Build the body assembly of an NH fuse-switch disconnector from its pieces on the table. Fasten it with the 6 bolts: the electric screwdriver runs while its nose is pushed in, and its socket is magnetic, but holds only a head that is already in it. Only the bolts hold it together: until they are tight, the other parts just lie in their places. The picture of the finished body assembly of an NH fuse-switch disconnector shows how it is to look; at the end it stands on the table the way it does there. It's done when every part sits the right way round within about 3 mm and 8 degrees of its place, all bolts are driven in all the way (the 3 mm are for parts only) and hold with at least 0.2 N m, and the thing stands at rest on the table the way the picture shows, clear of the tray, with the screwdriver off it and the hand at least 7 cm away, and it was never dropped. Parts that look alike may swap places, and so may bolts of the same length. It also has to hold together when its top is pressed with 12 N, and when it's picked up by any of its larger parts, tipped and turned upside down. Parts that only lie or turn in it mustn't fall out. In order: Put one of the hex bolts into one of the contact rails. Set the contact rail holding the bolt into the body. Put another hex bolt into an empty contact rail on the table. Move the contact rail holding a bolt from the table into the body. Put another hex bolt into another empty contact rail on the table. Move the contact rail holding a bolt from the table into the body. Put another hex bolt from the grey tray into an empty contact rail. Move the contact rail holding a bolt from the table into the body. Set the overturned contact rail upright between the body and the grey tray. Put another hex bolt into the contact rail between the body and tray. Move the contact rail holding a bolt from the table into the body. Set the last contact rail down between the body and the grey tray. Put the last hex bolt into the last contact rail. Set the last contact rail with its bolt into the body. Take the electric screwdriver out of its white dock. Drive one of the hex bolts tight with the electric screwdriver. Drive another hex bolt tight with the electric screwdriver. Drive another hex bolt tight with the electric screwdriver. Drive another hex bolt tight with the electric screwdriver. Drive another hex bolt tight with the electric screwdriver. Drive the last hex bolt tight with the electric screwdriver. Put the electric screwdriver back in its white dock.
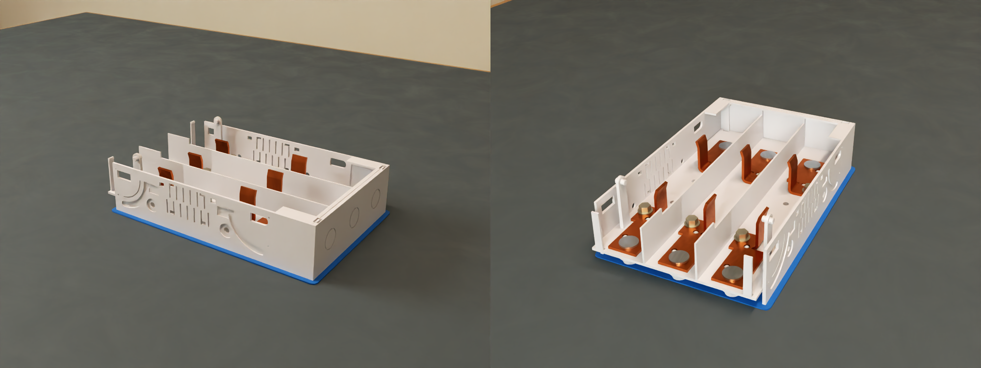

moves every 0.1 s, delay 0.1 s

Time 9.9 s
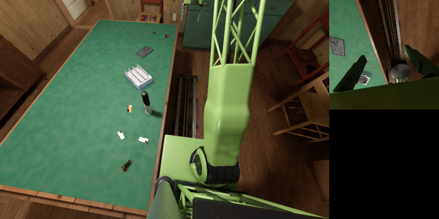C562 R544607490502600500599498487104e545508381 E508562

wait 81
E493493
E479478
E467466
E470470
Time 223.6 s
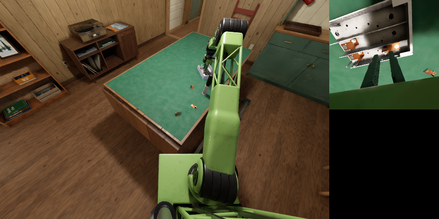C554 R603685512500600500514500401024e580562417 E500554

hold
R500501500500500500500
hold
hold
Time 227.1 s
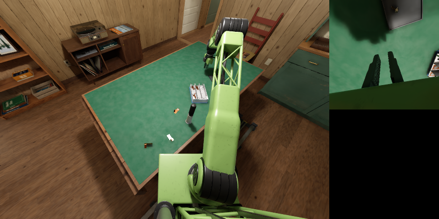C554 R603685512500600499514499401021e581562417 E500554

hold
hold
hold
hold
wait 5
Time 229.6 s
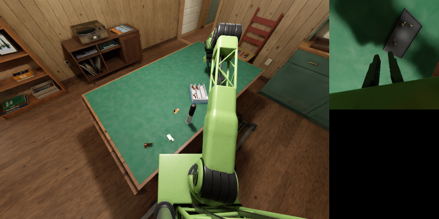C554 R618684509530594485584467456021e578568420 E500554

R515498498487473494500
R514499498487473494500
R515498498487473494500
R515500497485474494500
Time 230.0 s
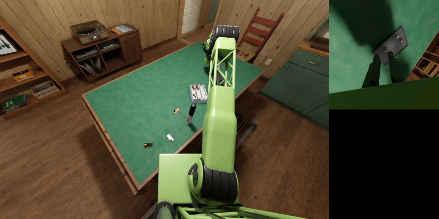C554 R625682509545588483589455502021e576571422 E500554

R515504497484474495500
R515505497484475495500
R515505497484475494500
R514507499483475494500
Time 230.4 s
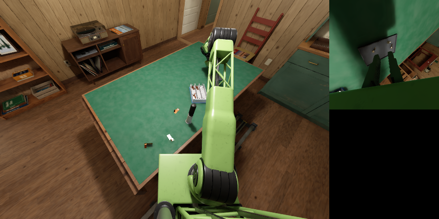C554 R632685508559579482576455547021e575574423 E500554

R514506499482476494500
R515508499481477494500
R515509499481478494500
R515509499481478494500
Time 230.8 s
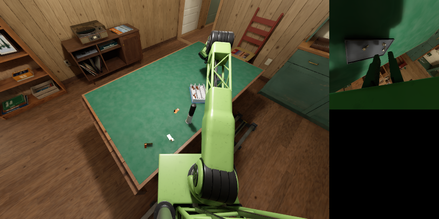C554 R638688508571568484549469582021e575580425 E500554

R513508500481480494500
R511507500483483495500
R509506500487487496500
R506503499492492497500
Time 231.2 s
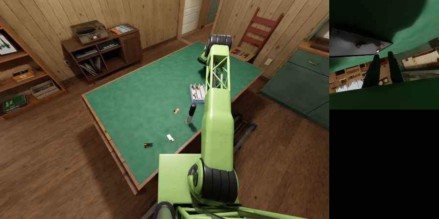C554 R643691509580559487523490597021e575584426 E500554

R503502500496496498500
R501500500
hold
R500499500500500500500
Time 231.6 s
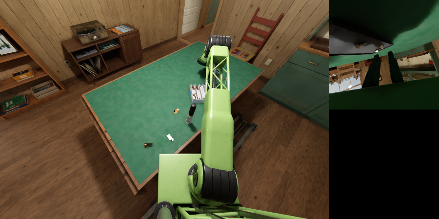C554 R644692508581557488519493598021e575584427 E500554

hold
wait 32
R502501500500500500494
R508506499
R513511498
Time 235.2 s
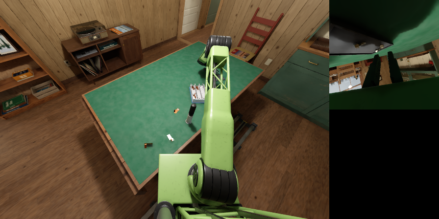C554 R645693508581557488519493598016e576585427 E500554

R509512499
R502511500
R499509500
R500506500
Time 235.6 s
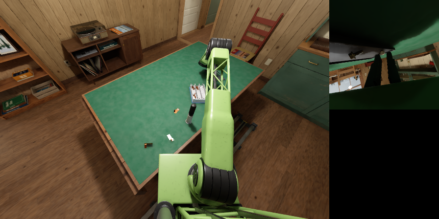C554 R647697508581557488519493598015e578589427 E500554

hold
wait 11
R500501500500500500485
hold
hold
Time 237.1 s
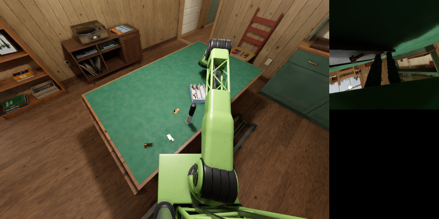C554 R648698508581557488519493598011e578589428 E500554

hold
hold
hold
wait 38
R500497500
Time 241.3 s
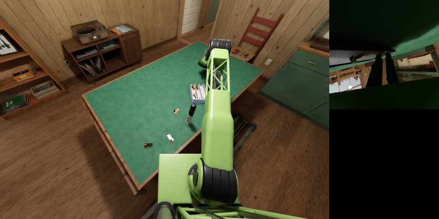C554 R647698508581557488519493598010e578589428 E500554

R500492500
R498483498499500501500
R494475495497500503500
R489469490494499506500
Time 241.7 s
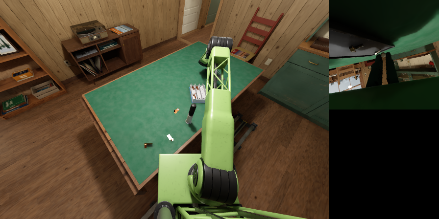C554 R646691507580558487519495598010e577583426 E500554

R484468486490499509500
R478468480486498513500
R472468475484496518500
R470468472484494521500
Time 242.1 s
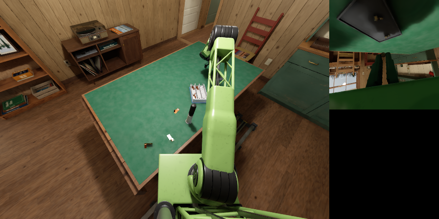C554 R637677498569569478513517598010e575566420 E500554

R469470473484493522500
R469470474486492523500
R469467473488490524500
R472467475490490522500
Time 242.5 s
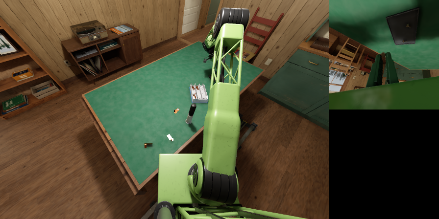C554 R623663487547583470490539592010e574547411 E500554

R476470480493492519500
R483477487496494514500
R490484492498496509500
R495493497
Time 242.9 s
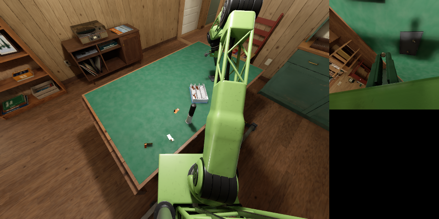C554 R615653480532589468473541587010e574536404 E500554

R499497499499500501500
R500499500
hold
hold
hold
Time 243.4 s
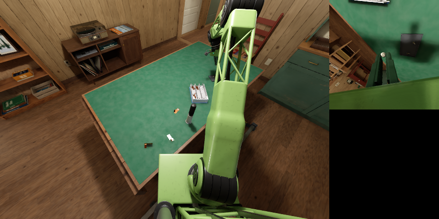C554 R614652480531589467472541587010e574536403 E500554

hold
B499501499
B496505498
R500500500 B492510497
B487515495
B483519493
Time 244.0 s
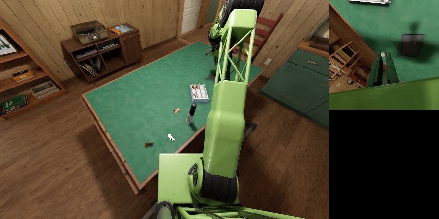C554 R614652480531589467472541587010e574536402 E500554

B479524491
B475528490
B471531488
B468535487
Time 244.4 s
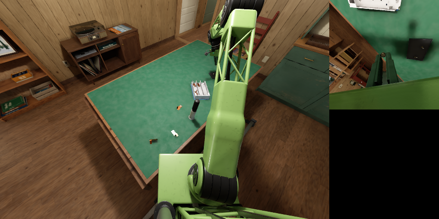C554 R614652480531589467472541587010e573536402 E500554

B465538485
B461540484
B458543483
B456545483
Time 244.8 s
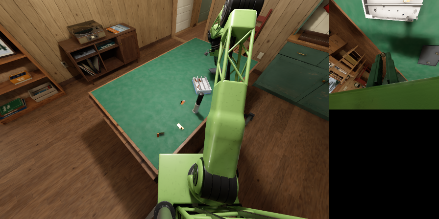C554 R614652480531589467472541587010e573536401 E500554

B453545482
B450546481
B449547481
B447547481
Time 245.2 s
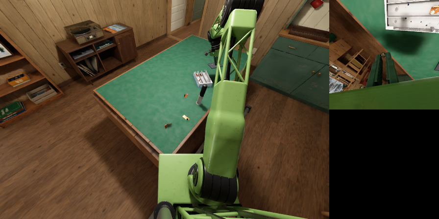C554 R615652480531589467472541587010e573536400 E500554

B446546481
B446546480
B446544480
B446542481
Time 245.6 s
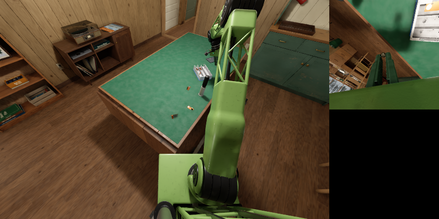C554 R614652480531589467472541587010e573536400 E500554

B448540482
B449538483
B451535483
B453532484
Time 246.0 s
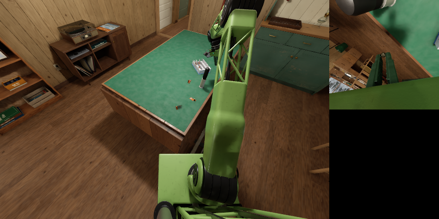C554 R614652480531589467472541587010e574536401 E500554

B456530485
B460527487
B463523488
B468520489
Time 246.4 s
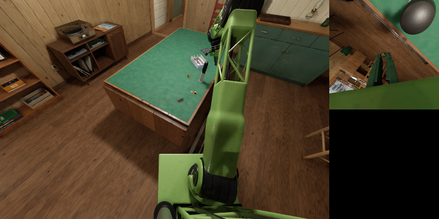C554 R614652480531589467472541587010e574536401 E500554

B473517491
B477513493
B482511494
B488508496
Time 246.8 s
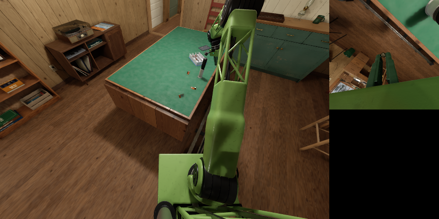C554 R614652480531589467472541587010e574536403 E500554

B493504498
hold
hold
hold
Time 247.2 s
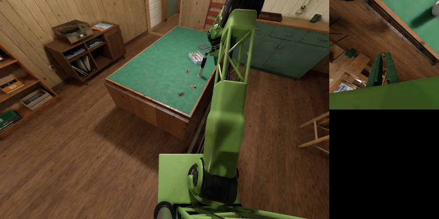C554 R614652480531589467472541587010e574536404 E500554

hold
hold
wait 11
R498500499500499501500
R493500497499498504500
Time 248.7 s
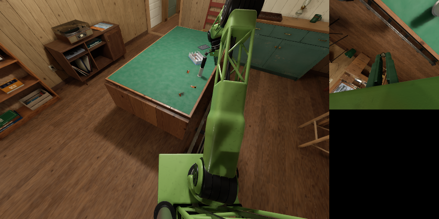C554 R614652480531589467472541587010e574535403 E500554

R486500495499495509500
R477501492498492515500
R469500488498489520500
R462499487499487523500
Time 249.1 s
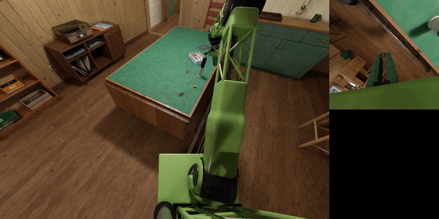C554 R606653477519593468457537582010e574532401 E500554

R458500484501487525500
R457505483503488525500
R459513484504489523500
R463523487505490519500
